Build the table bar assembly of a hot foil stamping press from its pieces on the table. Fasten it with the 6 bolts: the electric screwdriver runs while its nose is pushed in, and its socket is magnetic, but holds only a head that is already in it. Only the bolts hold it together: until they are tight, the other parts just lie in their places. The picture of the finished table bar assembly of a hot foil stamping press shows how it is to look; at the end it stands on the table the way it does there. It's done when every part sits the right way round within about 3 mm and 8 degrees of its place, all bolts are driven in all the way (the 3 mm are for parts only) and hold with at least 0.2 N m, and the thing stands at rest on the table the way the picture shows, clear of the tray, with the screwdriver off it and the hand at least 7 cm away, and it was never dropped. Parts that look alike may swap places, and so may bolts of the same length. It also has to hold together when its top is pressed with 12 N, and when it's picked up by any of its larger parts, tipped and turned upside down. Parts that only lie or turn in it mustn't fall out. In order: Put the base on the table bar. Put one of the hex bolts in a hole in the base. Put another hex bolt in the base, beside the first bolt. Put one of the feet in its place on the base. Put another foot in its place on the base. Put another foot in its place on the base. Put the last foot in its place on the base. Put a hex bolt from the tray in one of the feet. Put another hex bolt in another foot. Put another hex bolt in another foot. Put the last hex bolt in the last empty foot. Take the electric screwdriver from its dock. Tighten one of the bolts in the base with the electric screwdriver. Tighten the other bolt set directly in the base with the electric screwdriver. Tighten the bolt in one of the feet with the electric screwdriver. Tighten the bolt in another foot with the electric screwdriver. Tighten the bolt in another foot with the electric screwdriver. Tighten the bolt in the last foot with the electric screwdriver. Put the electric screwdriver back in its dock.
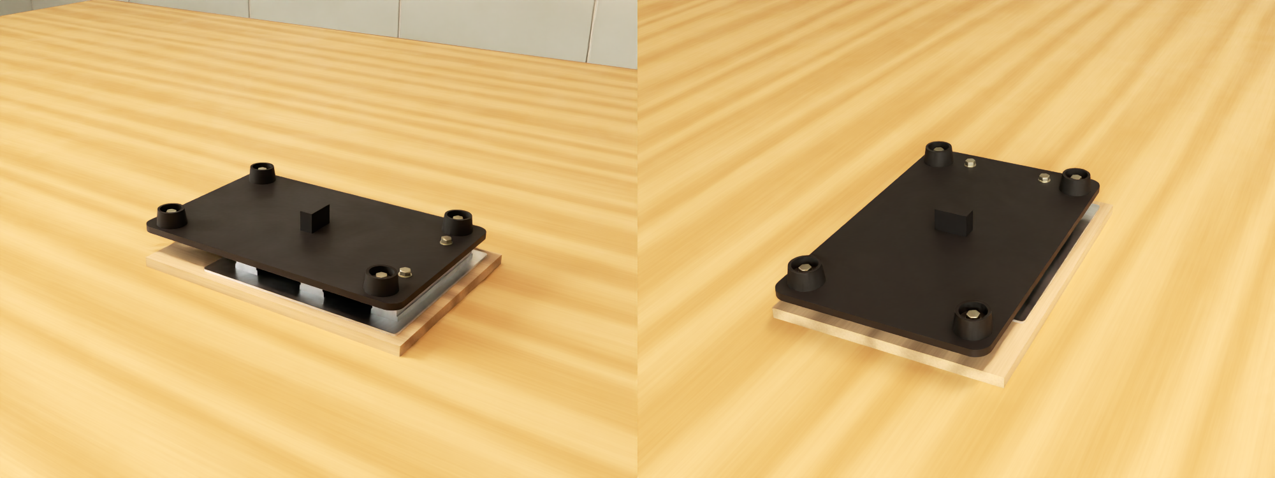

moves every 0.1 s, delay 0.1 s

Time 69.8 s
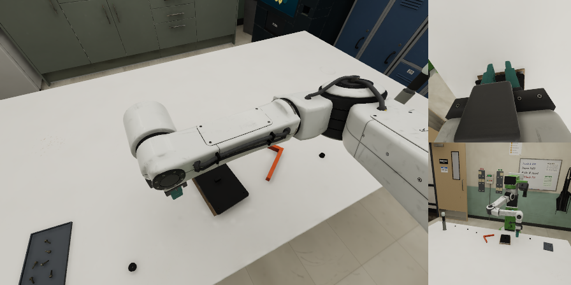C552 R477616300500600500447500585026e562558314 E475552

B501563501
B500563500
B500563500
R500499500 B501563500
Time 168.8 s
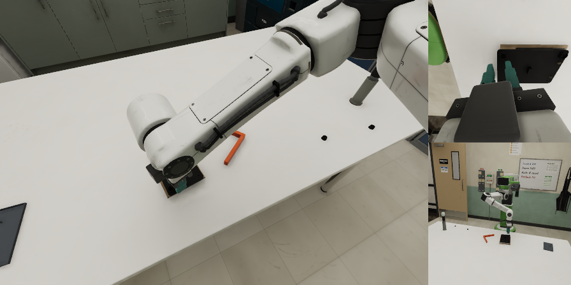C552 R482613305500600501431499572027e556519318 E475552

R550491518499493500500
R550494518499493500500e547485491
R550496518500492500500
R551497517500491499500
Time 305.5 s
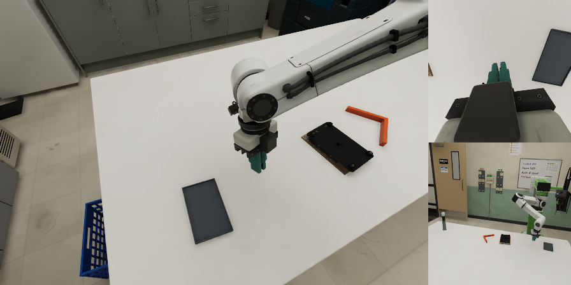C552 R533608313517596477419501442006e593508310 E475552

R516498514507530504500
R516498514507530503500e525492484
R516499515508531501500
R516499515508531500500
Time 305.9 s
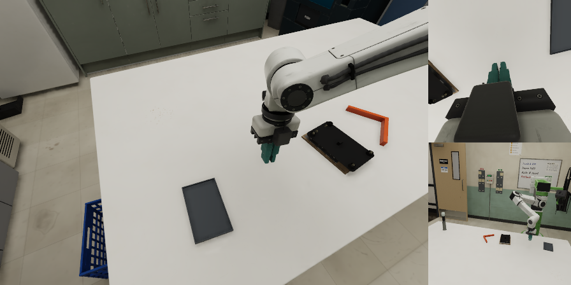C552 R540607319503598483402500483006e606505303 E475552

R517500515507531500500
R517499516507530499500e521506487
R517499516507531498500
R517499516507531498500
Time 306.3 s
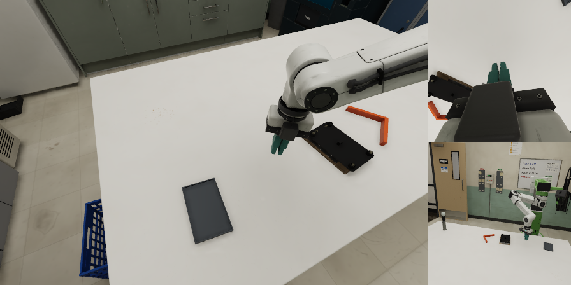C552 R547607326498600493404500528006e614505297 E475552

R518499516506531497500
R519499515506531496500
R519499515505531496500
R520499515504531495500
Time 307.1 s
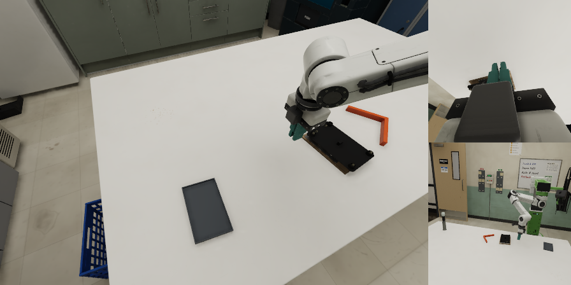C552 R564606339511599504465500594006e618505293 E475552

R521500513501531494500e494500505
R521499513500531494500
R521499514500531494500
R522500514499531494500
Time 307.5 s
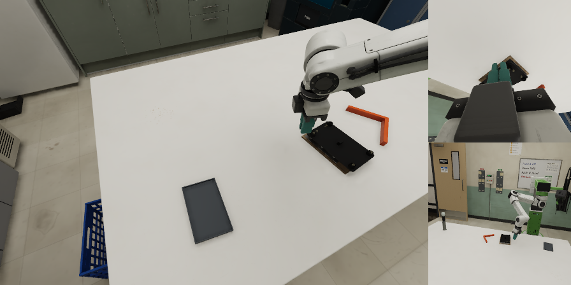C552 R573606345520598498510500599006e616505295 E475552

R523500514498531494500e490504509
R523501514498531494500
R523501515497531494500
R523502516497531495500
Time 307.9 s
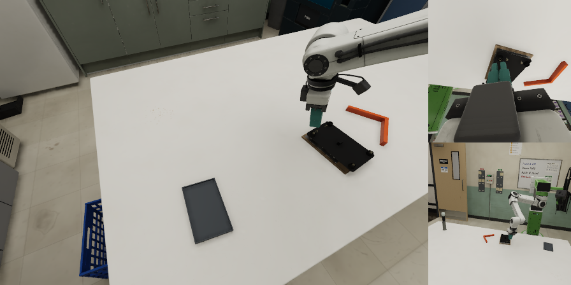C552 R582607351525596484554500584006e613508299 E475552

R525502517496531496500e489515511
R526504518495530496500
R528506520495529496500
R526509519496526497500
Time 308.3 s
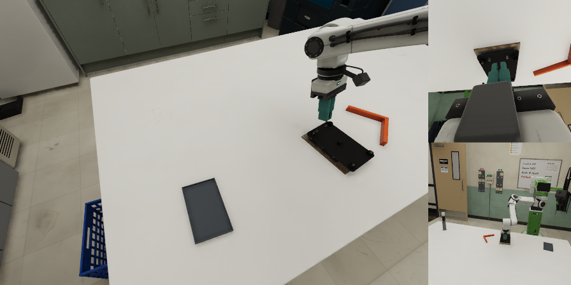C552 R593608358519593468586500552006e608515304 E475552

R520512515497519498500
R512512509498512499500
R506507504
hold
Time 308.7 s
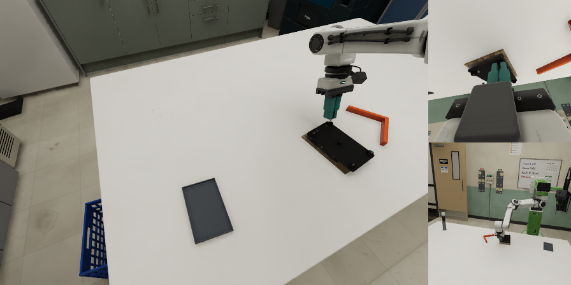C552 R600613364512591459596500528006e602527308 E475552

hold
hold
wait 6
R501500499
R501501499
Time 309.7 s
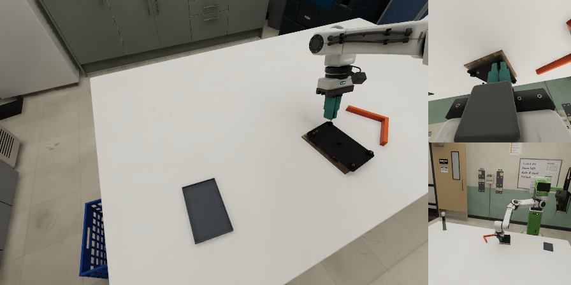C552 R600613364512591460596500529006e601527308 E475552

R501502498
R500503496
R501503496e502496499
R500502498
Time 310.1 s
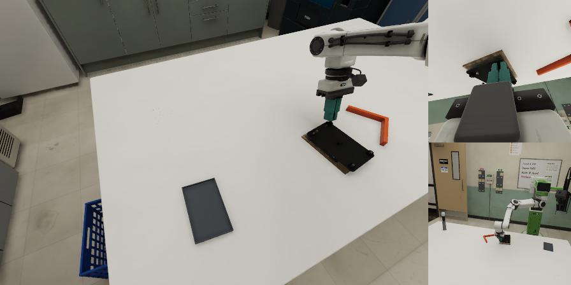C552 R601614363512591460596500529006e602528308 E475552

R499502500
R500504500
R501501500
R500501500
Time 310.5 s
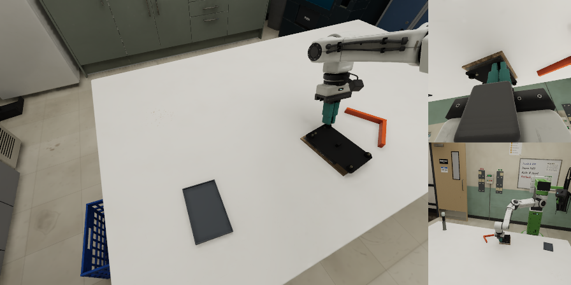C552 R601618362512591460596500529006e602530308 E475552

hold
R499501500
R500501500
R501501501
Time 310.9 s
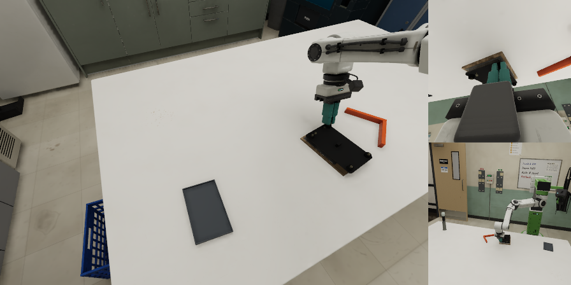C552 R601618362512591460596500529006e602530308 E475552

R500501501
R499501500
hold
R500501499
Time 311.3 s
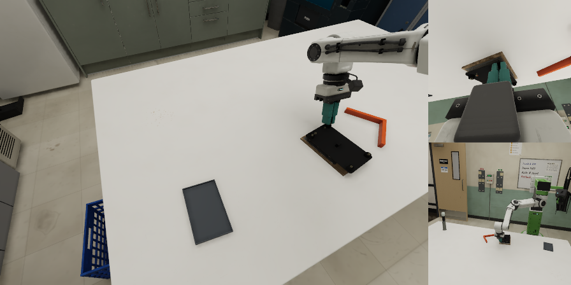C552 R601618363512591459596500529006e602530308 E475552

hold
hold
hold
hold
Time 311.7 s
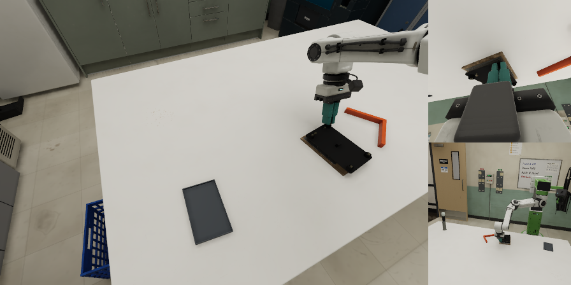C552 R601618363512591460596500529006e602530308 E475552

hold
hold
hold
hold
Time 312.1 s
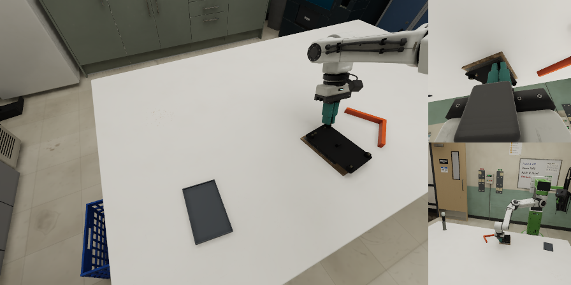C552 R601618363512591460596500529006e602530308 E475552

R500500500
R500498500501501500500
hold
R500498500
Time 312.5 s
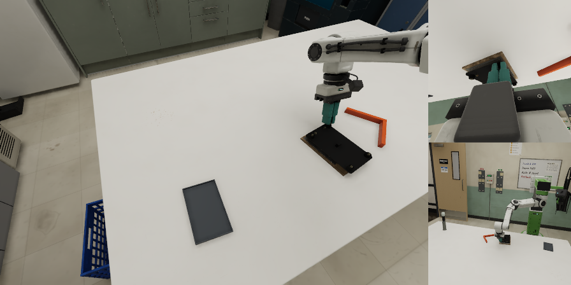C552 R601618363512591460596499528006e602530308 E475552

hold
hold
hold
hold
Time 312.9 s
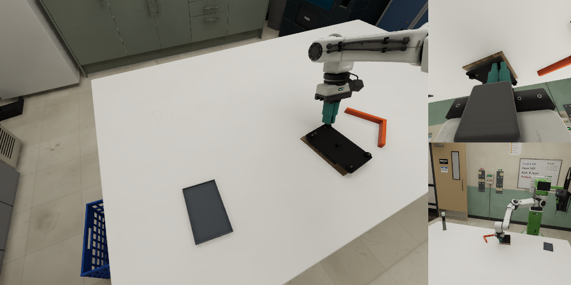C552 R601618363512591460596499528006e603529308 E475552

R500500500
R500501500
hold
R501501499
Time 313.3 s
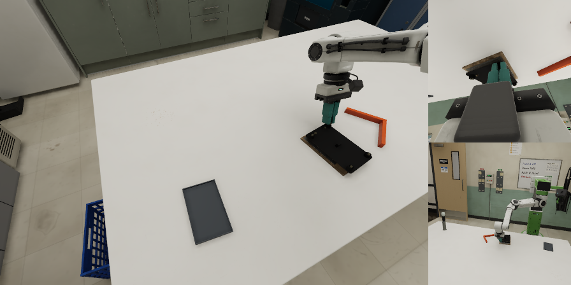C552 R601618363512591460596499528006e602530308 E475552

hold
hold
R500500500
R499500501
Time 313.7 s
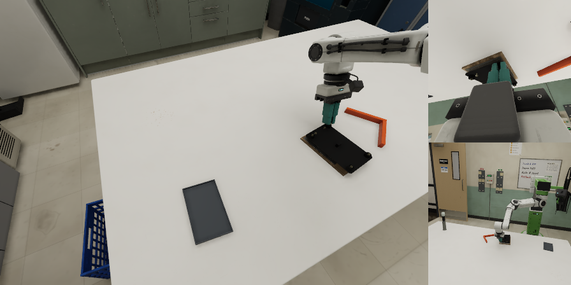C552 R601618363512591460596499528006e603530308 E475552

R499500500
R499500499
R500500499
hold
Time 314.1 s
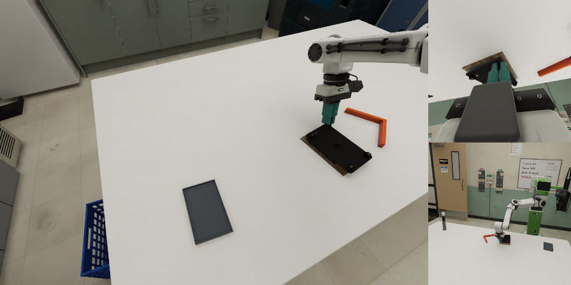C552 R601618362512591460596499528006e602530308 E475552

hold
R500500500
hold
hold
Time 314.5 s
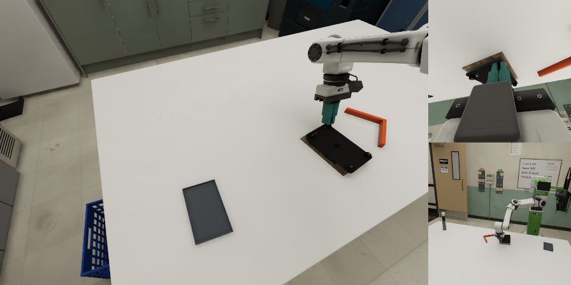C552 R601618363512591460596499528006e602530308 E475552

hold
hold
hold
hold
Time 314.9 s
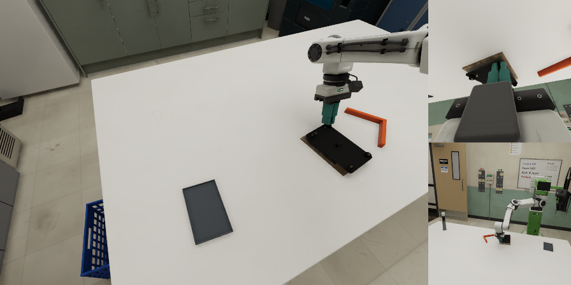C552 R601618363512591460596499528006e602530308 E475552

hold
R500500499500499500505
hold
hold
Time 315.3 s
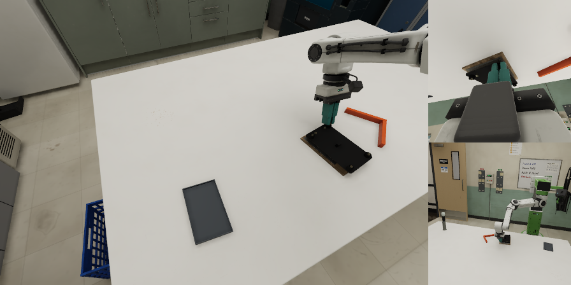C552 R601618362512591460596499529006e603530308 E475552

hold
hold
hold
R500499500
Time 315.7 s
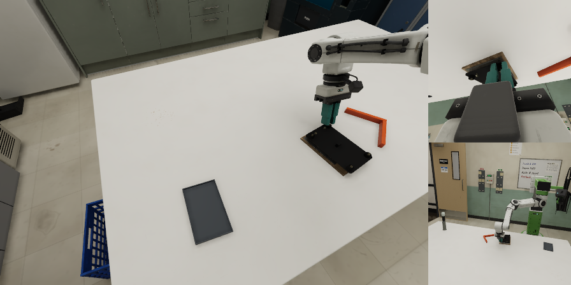C552 R601618362512591460596499529011e603530308 E475552

R500497500
R500495501
R499493504
R497492506
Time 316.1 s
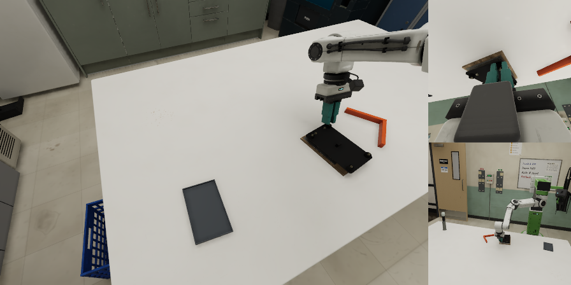C552 R601617363512591460596499529011e603529308 E475552

R498494504
hold
hold
R500500500
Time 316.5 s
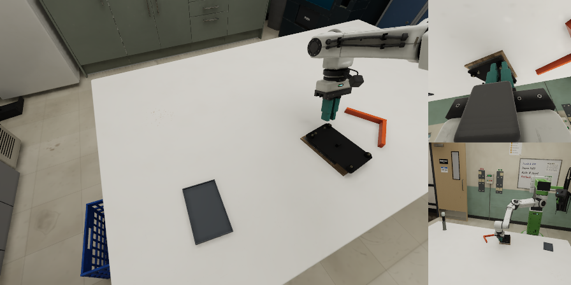C552 R600615364512591460596500529011e601529308 E475552

hold
hold
hold
hold
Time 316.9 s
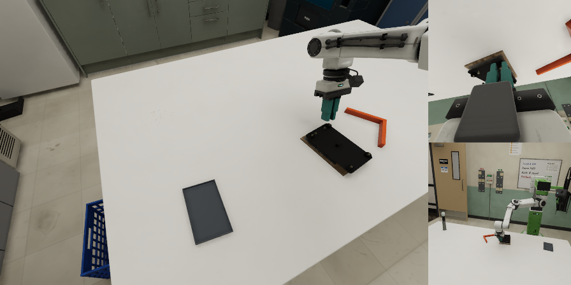C552 R600615364512591460596499529011e601529308 E475552

hold
R500497499500502501500
R501491499502506501500
R502487497506512501516
R502491495509519501500e527478484
R503497495511523501500
